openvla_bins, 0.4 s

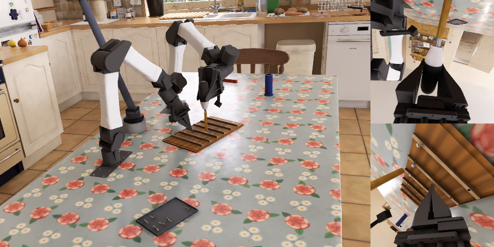R 27 28 1490, 56 76 34, -82 54 16, 0. L 66 -92 1388, -58 50 -65, 80 16 -58, 36. Camera 1389, -7 -92 -38

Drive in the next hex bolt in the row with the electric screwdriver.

127 131 130 127 128 129 0 127 130 129 128 128 128 114
